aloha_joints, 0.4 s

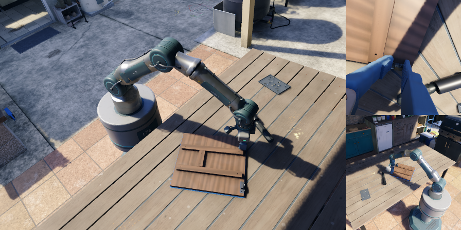R joints -14 49 76 11 58 -25, 655 199 787, -10 15 -98, -54 83 18, 26. Torso joints 58. Base. Camera 1044 -436 1770, -57 40 -72, 69 71 -15
[-0.247, 0.863, 1.320, 0.193, 1.014, -0.440, 0.29, 0.058, 0.000, 0.000, 0.000]

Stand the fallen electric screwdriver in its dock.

[-0.252, 0.856, 1.327, 0.193, 1.014, -0.435, 0.29, 0.058, 0.000, 0.000, 0.000]
